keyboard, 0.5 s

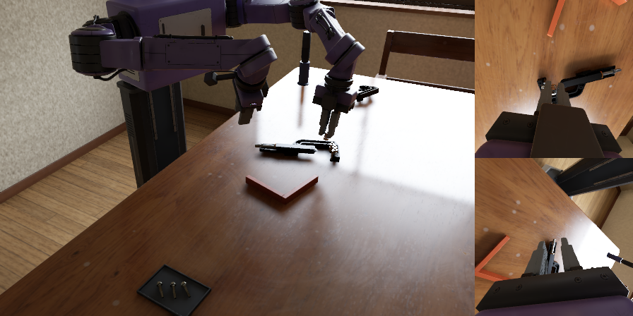R 8 439 917, -12 86 49, -22 -50 84, 30. L 231 502 937, -10 99 -2, -83 -7 55, 13. Camera 600, -1 53 85, 100 1 0

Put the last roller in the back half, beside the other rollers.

L> d10 f25 s1 i1 l1 x13
